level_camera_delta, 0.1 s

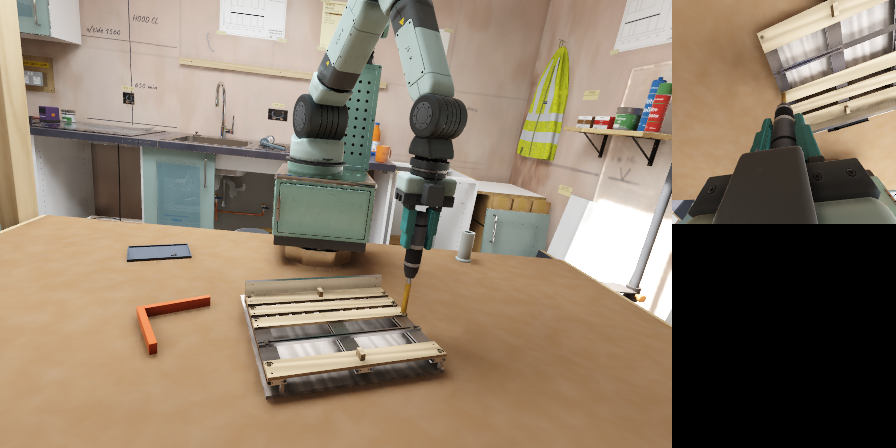R 173 213 689, 0 100 0, -99 0 -17, 31. Camera 1160, 3 27 96, 99 -11 0

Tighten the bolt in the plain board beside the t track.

R499500500500500500469
